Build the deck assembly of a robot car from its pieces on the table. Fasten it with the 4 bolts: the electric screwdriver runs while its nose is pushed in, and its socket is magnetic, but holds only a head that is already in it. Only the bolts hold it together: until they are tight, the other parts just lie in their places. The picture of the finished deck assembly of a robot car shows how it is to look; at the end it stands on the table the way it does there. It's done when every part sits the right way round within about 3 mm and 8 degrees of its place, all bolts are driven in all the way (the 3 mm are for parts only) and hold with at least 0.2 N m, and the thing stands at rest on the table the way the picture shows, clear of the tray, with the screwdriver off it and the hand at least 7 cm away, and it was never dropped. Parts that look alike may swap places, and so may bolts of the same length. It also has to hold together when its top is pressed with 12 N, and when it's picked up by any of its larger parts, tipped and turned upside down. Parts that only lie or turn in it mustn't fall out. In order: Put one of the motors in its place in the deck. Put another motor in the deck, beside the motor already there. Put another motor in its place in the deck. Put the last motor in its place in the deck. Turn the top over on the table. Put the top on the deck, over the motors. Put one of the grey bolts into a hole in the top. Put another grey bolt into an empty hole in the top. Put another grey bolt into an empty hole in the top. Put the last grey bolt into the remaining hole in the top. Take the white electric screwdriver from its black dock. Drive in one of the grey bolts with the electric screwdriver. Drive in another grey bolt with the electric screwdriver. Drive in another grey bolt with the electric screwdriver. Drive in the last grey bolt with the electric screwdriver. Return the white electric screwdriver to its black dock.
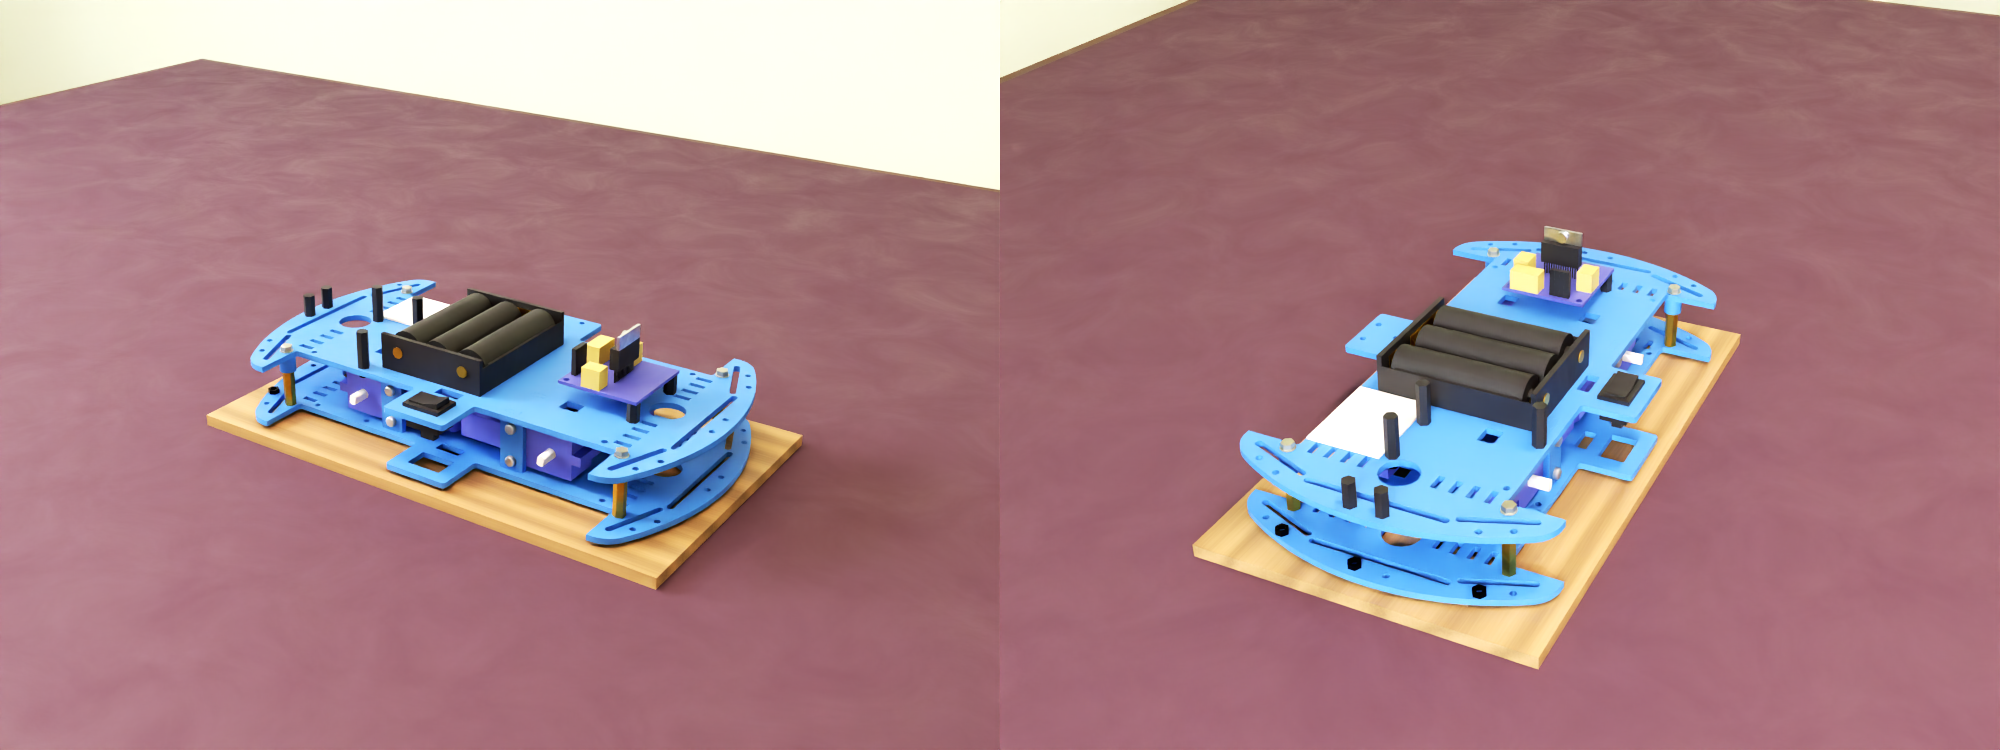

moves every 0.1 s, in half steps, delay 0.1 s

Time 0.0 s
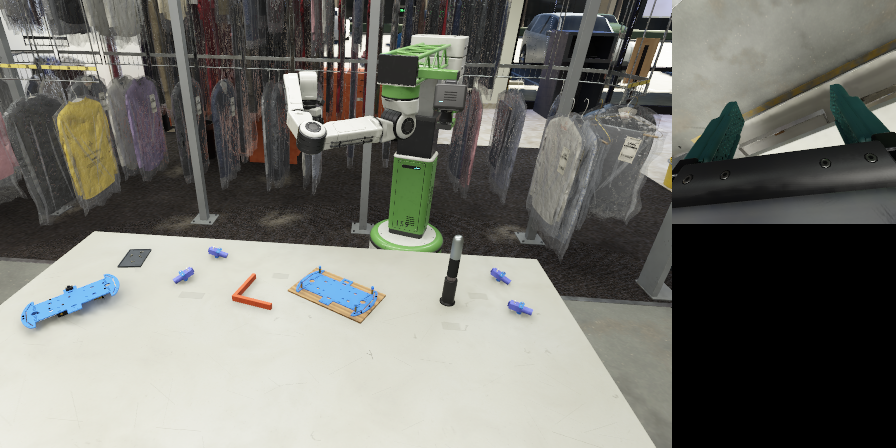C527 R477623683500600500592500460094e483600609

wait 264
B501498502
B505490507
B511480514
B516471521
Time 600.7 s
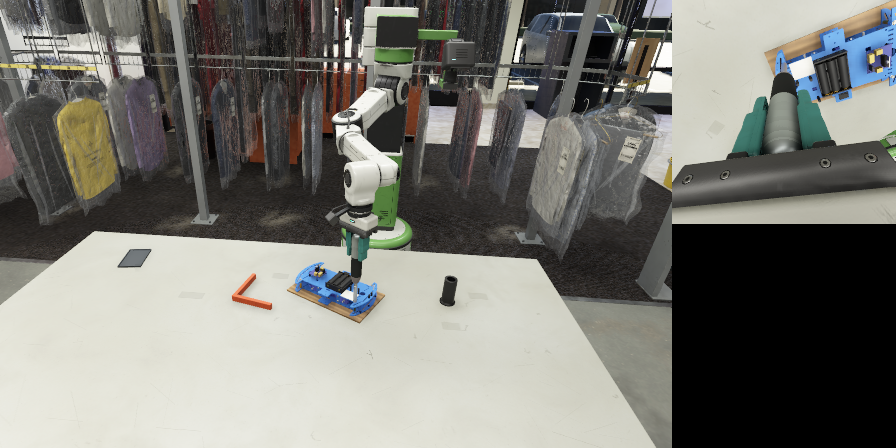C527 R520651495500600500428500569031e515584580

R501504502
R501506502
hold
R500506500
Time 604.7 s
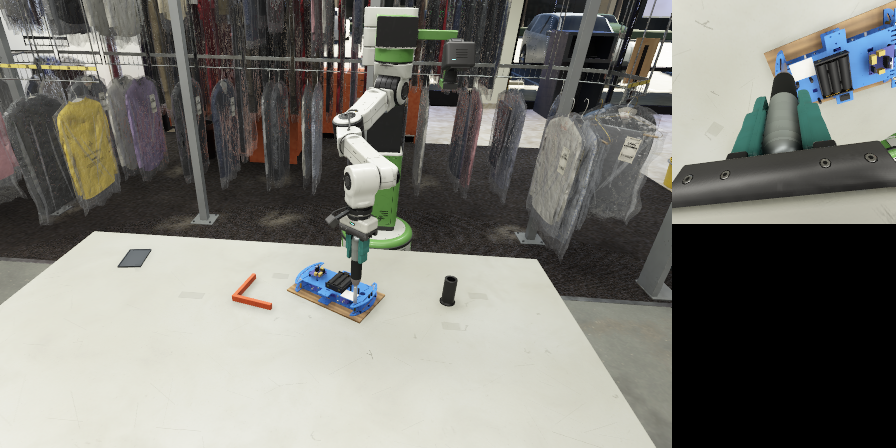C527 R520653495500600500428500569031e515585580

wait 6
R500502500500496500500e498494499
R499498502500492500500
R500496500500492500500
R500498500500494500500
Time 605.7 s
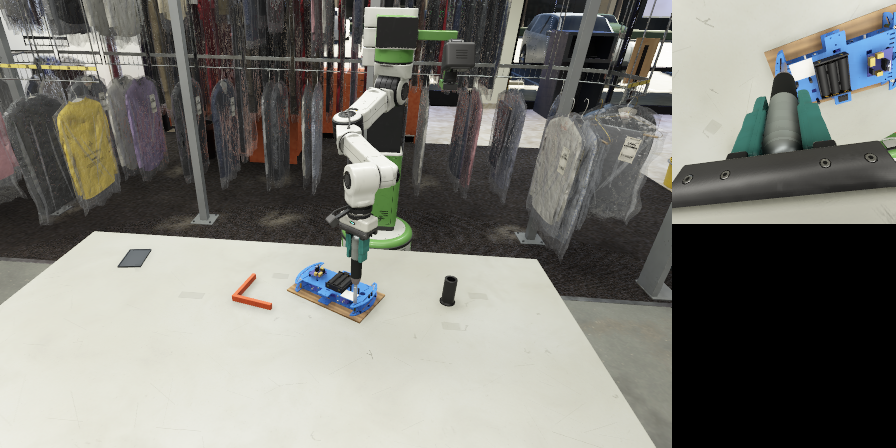C527 R520652495501600500425500566031e514584580

R500496500
R500494500
R500490500
hold
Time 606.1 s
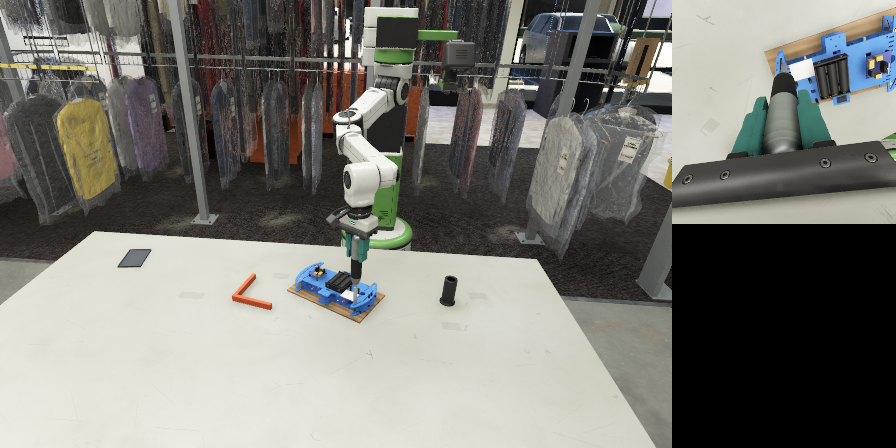C527 R520652495501600500424500565031e514584580

R500490500
hold
hold
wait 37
R500492500
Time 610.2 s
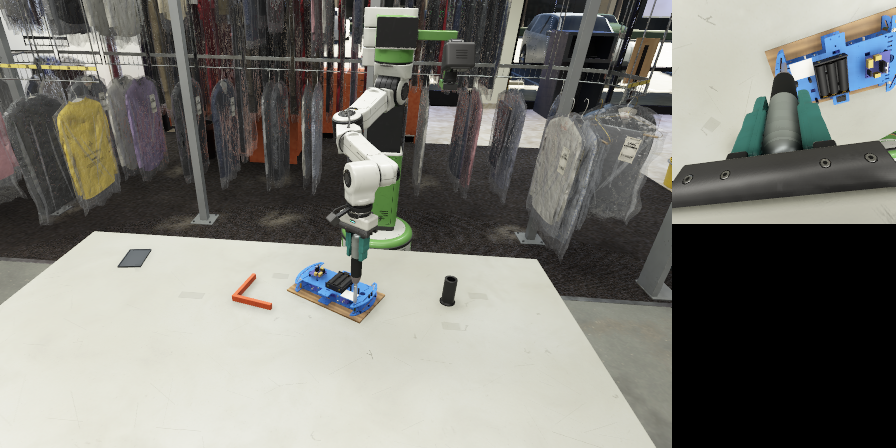C527 R520651495501600500424500565031e514583580

R500486500
R506478502500498500500
R511474504500494500500
R525470506500490500500
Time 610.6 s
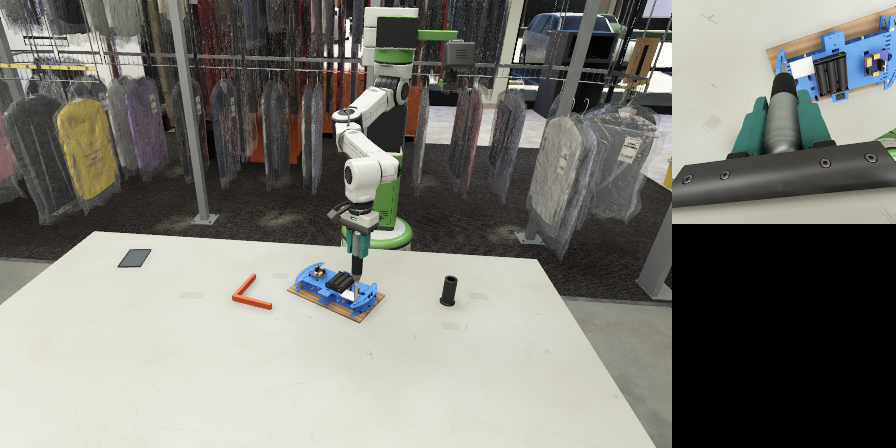C527 R521647495500600500423500564031e513582580

R539466508500484500500
R555464511500478500500
R569464515500472500500e496482501
R585466517500466500500
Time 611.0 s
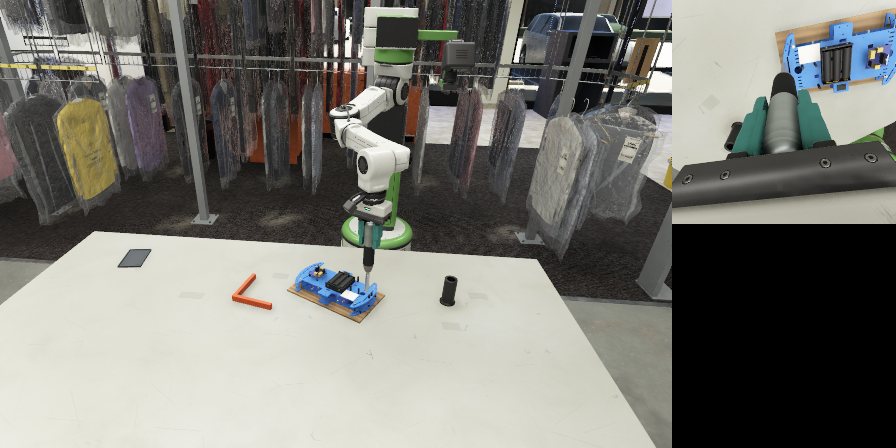C527 R532640497500600500414500551031e512579581

R594470520500462500500
R600476520500460500500e516488488
R600476520500460500500
R602476521501460498500
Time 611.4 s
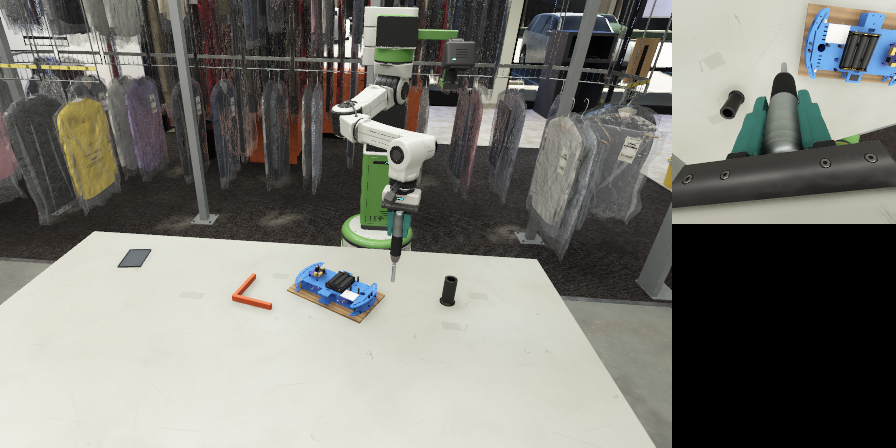C527 R553635501500600500403500524031e515577579

R602476523501460498500
R600476522500458500500e535484481
R599476524500458500500
R594482522500462500500
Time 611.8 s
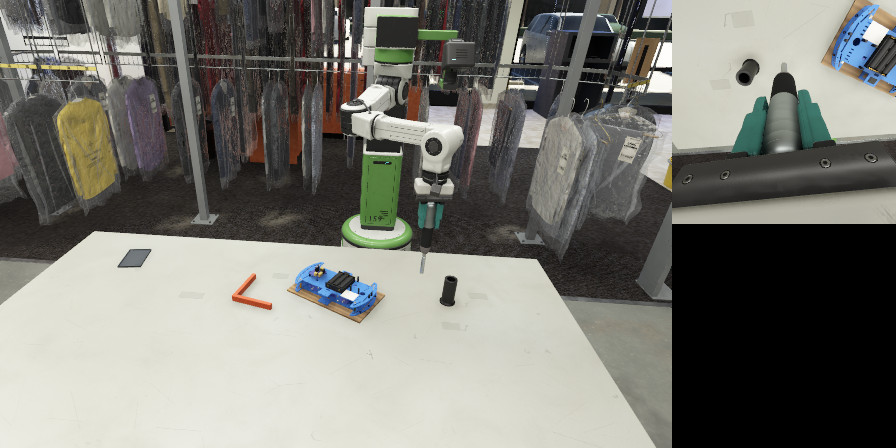C527 R574631506500600500400500493031e522574575

R585490517500466500500
R571498513500472500500e540494485
R557502511500478500500
R541506508500484500500
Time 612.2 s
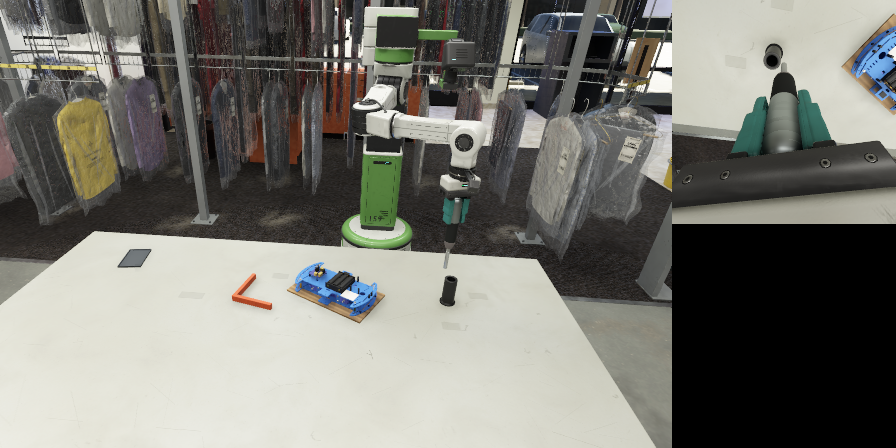C527 R590630510500600500404500472031e531574572

R529512507501490498500
R515512505501494498500
R506510502
R500506500
